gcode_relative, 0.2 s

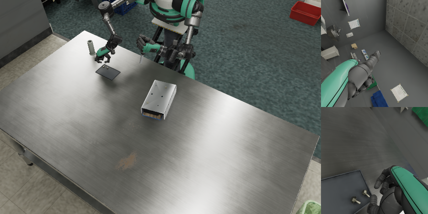R 605 -180 31, 2 -3 -100, 60 -80 4, 6, tips 17 32 106, 18 62 107, 6 43 74, -10 40 66, -22 39 59. L 602 158 413, -23 -87 43, -97 19 -15, 0, tips 67 -94 80, 22 -41 74, 5 -40 74, -11 -37 71, -27 -39 71. Base. Camera 1613 971 1349, -53 -35 -77, -55 83 -1

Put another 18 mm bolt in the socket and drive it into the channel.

T1 G91 G1 X1.3 Y1.8 Z-16.6 A0.1 B-0.1 C-0.4 S5.8
